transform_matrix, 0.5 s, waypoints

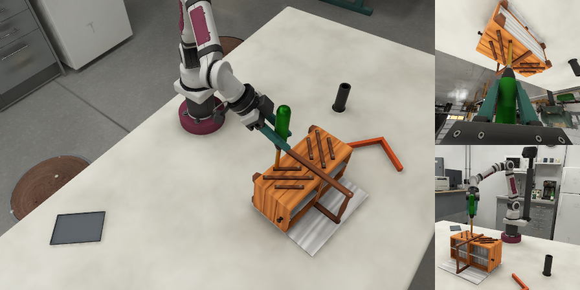R 407 -118 282, 59 31 -75, -47 88 0, 32. Camera 645 -603 921, -44 45 -78, 77 64 -6
matrix: -0.660 -0.469 0.586 0.407 -0.352 0.883 0.310 -0.118 -0.664 -0.001 -0.748 0.282; gripper: 0.032

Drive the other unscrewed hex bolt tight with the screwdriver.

matrix: -0.662 -0.471 0.583 0.407 -0.354 0.882 0.310 -0.118 -0.661 -0.001 -0.751 0.282; gripper: 0.000
